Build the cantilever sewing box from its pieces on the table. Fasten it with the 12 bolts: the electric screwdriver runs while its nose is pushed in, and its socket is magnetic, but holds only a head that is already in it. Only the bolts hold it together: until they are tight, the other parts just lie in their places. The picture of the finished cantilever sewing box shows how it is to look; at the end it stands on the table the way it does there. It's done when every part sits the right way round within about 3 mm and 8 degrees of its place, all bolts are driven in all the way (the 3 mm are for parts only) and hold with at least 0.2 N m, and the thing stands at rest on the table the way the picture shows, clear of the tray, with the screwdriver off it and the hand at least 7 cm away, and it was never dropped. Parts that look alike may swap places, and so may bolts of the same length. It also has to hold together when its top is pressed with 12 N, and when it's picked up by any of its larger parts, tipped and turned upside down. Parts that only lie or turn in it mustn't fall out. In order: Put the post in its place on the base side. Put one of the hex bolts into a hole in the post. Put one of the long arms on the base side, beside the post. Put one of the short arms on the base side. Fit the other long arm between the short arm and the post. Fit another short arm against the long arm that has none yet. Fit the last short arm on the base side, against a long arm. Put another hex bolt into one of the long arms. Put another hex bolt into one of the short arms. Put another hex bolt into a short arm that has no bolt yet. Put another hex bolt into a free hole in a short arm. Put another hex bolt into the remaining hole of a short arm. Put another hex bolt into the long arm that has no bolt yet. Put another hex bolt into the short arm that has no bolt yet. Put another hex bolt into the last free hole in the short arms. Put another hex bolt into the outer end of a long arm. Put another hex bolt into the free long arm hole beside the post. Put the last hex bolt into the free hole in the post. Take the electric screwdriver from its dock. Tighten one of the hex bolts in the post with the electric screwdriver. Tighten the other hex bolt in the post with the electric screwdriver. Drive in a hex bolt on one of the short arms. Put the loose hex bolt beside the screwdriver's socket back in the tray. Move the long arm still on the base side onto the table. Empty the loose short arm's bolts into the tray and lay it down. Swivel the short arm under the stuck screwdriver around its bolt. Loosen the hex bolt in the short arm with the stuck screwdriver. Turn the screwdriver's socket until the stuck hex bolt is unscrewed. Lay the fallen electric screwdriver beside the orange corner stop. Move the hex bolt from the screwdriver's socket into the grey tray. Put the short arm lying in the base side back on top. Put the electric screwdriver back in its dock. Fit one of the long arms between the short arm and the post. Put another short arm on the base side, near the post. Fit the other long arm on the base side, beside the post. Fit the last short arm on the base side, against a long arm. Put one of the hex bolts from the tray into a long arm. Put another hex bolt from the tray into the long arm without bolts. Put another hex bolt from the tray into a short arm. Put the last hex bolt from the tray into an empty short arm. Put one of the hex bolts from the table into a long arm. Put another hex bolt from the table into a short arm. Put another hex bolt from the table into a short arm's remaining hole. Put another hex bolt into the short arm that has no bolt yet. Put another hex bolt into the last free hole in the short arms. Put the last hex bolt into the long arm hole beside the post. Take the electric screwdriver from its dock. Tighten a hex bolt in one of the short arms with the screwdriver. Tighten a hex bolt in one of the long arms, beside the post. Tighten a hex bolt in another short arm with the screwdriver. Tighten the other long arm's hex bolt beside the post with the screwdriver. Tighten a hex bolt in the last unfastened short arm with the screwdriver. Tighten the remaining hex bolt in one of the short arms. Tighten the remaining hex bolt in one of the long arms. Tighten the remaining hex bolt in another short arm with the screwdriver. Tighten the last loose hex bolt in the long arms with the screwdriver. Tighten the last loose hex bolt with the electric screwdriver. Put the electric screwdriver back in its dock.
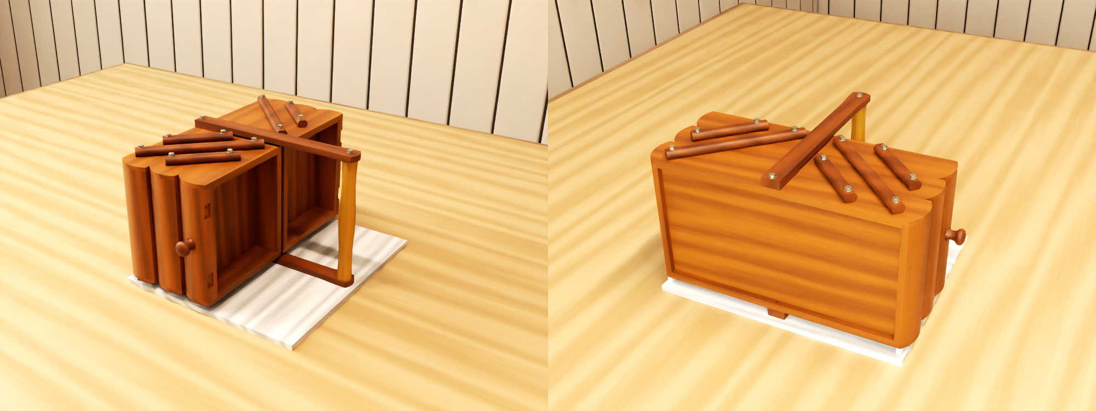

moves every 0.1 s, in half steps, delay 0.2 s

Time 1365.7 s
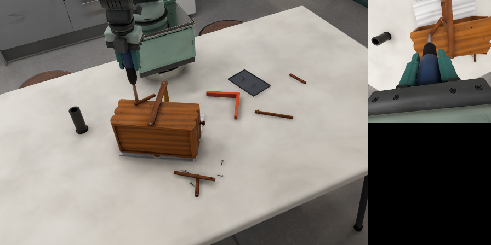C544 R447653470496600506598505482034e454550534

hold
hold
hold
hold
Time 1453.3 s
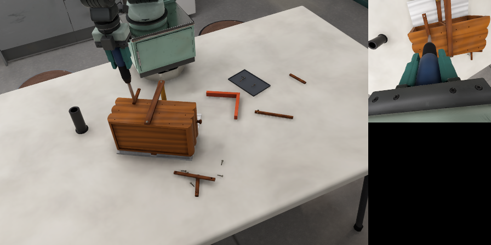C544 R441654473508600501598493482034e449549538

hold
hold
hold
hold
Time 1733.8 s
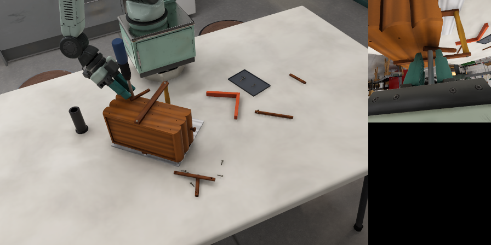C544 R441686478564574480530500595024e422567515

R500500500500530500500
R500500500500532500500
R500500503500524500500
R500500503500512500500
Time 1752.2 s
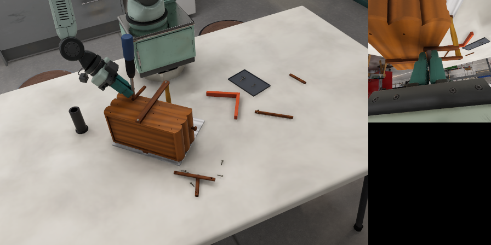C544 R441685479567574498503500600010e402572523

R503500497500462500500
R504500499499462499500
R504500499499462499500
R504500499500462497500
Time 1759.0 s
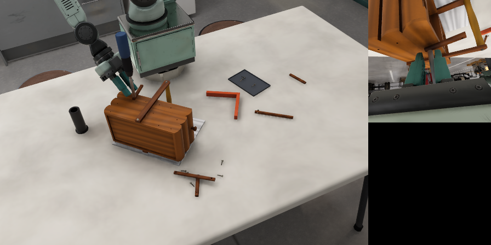C544 R442685479553574460561500580021e380580547

hold
hold
hold
hold
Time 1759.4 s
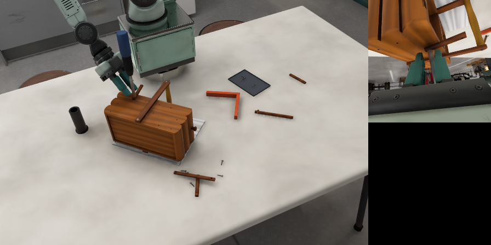C544 R442685479553574460561500580021e380580547

hold
hold
hold
hold
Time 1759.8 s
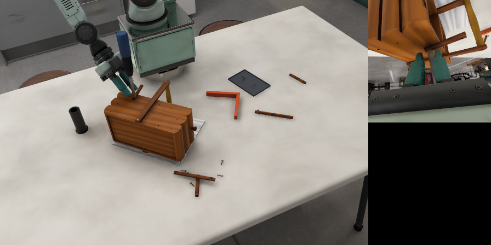C544 R442685479553574460561500580021e381580547

R500500503
R503500506
hold
hold
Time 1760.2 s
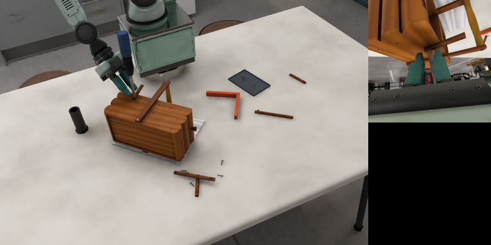C544 R442685480553574459561500580021e380580547

hold
hold
hold
hold
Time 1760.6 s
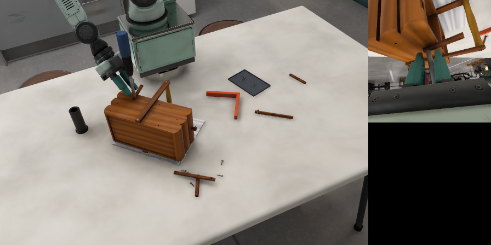C544 R442685480553574459561500580021e380580547

hold
R500500500500500500479
hold
hold
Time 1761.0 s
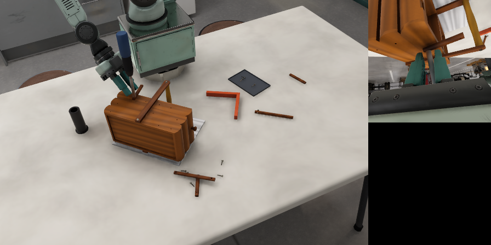C544 R442685480553574460561500580021e380580547

hold
hold
R500500500
R500500500501494499500
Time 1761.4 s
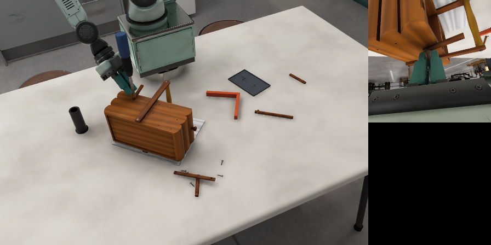C544 R442686480553575459561501579010e380580547

R500500500501480499500
R500500497501468499500
R500500497501462499500
R500500497500462500500
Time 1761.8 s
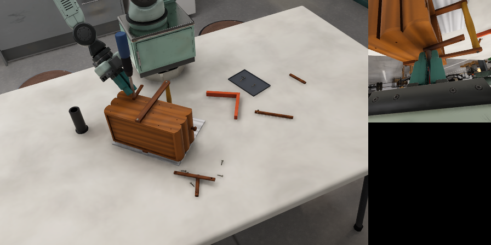C544 R442685480558574467549500587010e383578543

R500500497500462500500
R500500497501462499500
R500500497501462499500
R502500496500464500500
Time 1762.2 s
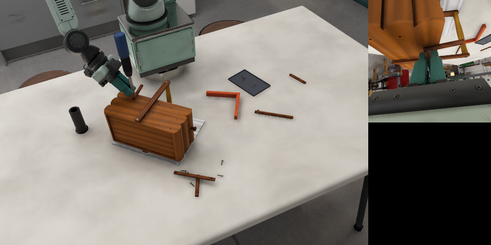C544 R442685480566574486521500598011e387577535

R500500497500464500500
R502500496503464500500
R500500494503464500500
R502500496500462500500
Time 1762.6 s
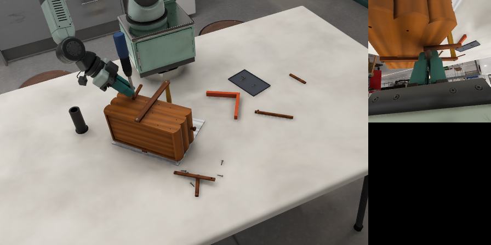C544 R442685479567574504493501600011e390580528

R502502496500464500500
R503500494503464500500
R502500496503464500500
R504500496501462501500
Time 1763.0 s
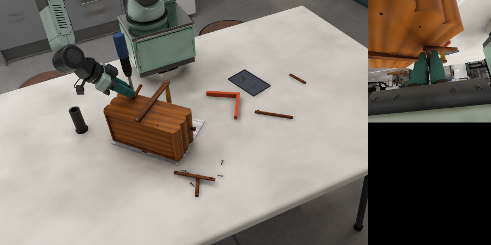C544 R442685479564574521468501595010e391582523

R504500496500462500500
R504500496500464500500
R504500496501464501500
R504500496501462501500
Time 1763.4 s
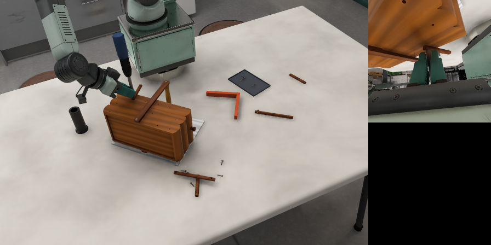C544 R442685479554574540439501580011e396587514

R504500496500462500500
R506500497501464499500
R506500497501464501500
R506500497501462501500
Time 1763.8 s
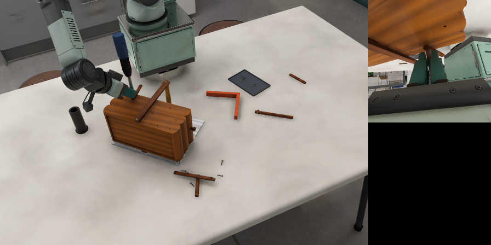C544 R442685479540574554419501559010e400590507

R507500499501464499500
R507500499500466500500
R507500499500464500500
R506500497500468500500
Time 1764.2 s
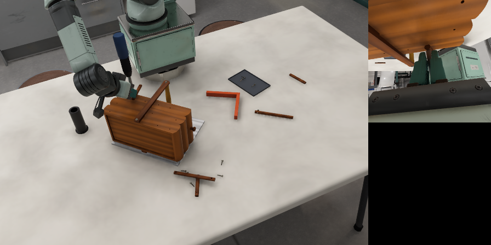C544 R442685478523574563406501534010e406592502

R504500499501482501500
R504500499500496500515
R504500499500502500511
hold
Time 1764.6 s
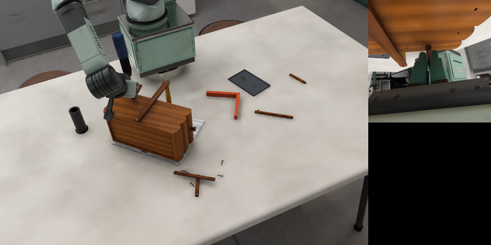C544 R442686478513574566402501519010e409593499

hold
R500500500500506500500
R499500501500520500500
R499500501500534500500
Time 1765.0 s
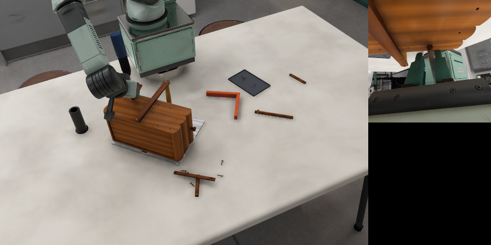C544 R443685478515574566402501521021e409593500

R499500501500538500500
R497500500500538500500
R497500500500538500500
R500500500500536500500
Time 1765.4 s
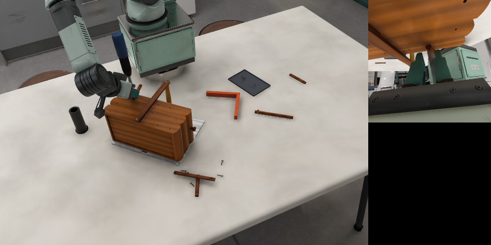C544 R442686478532574559412500547021e403591504

R500500500500538500500
R499500501500538500500
R499500501500538500500
R499500501499538499500
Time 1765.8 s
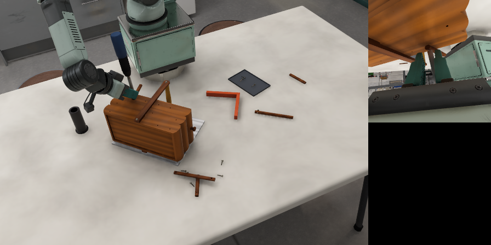C544 R442686478547574548428500570021e398589510

R499500501499538499500
R499498501500538500500
R499498501500538500500
R499500501500538500500
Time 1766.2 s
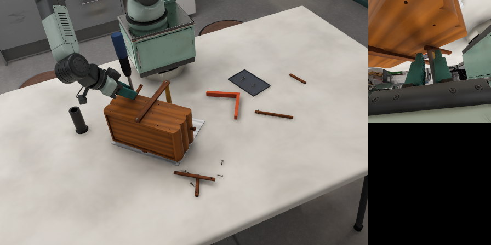C544 R442685479559574532451500587021e394585517

R500500500500536500500
R500500500500536500500
R500500503500536500500
R500500503500538500500
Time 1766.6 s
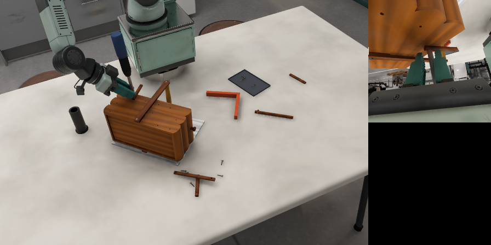C544 R442686479566574515478500598021e391582524

R499500501500538500500
R499500501500536500500
R501500501499536501500
R501500501500538500500
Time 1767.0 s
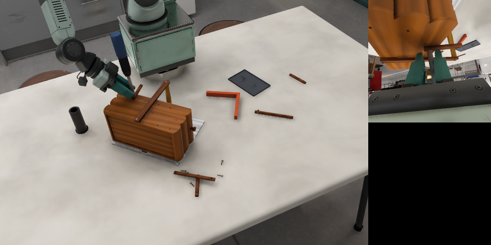C544 R442686479567574496506500600021e388579531

R499498501500538500500
R499500501500538500500
R501500501500538500500
R501500501500536500500
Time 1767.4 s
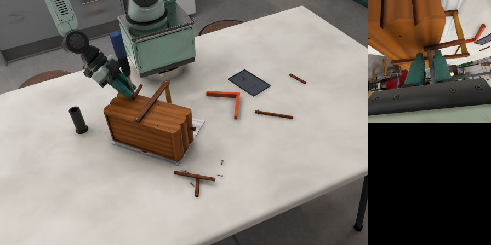C544 R442686480562574476536500593021e386577539

R501500501500538500500
R501500501499532499500
hold
R500498500500504500500
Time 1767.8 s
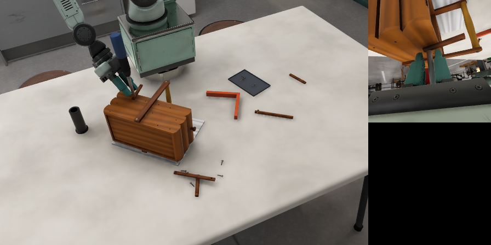C544 R442686480555574462557500582021e382579545

hold
R500500500
hold
hold
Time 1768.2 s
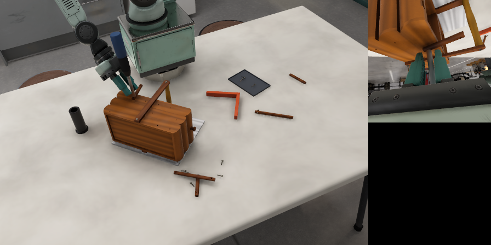C544 R442685480553574460560500580021e380580547

hold
hold
hold
hold
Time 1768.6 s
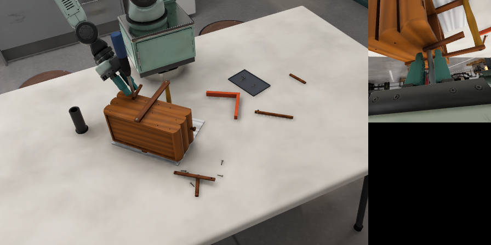C544 R442686480553574460560500580021e380580547

hold
hold
hold
hold
